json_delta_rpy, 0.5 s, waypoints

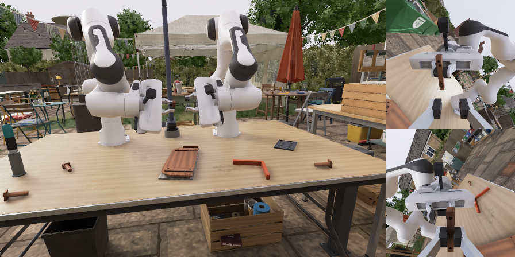R 566 -15 278, 0 100 -7, 53 -6 -84, 9. L 539 52 284, -1 -100 -2, -56 -1 83, 25. Camera 1301 -38 380, -96 13 -25, 14 99 -3

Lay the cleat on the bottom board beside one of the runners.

{"right": {"position": {"x": 5.6, "y": 9.0, "z": -65.3}, "rotation": {"roll": -30.4, "pitch": -11.6, "yaw": 9.1}, "grip": 0.00}, "left": {"position": {"x": -1.9, "y": 51.4, "z": 9.4}, "rotation": {"roll": 9.9, "pitch": -29.2, "yaw": -11.6}}}
